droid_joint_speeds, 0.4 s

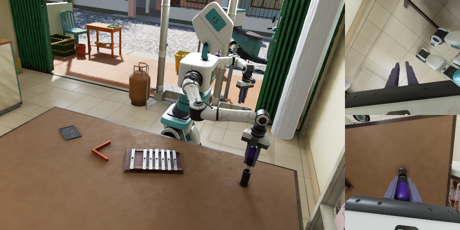R joints 75 69 -67 77 -97 97 -69, 472 -516 904, 0 0 -100, 97 -26 0, 31. L joints 84 61 -81 128 -89 95 22, 351 235 908, 0 0 -100, -71 -71 0, 21. Torso joints 329. Base. Camera 383 -1692 1703, -25 85 -46, 94 32 9

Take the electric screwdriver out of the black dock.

[0.36, -0.09, 0.13, -0.12, -0.05, 0.47, -0.04, 0.84, 0.00, 0.00, 0.00, 0.00, 0.00, 0.00, 0.00, 0.84, 0.000, 0.000, 0.000, 0.000]
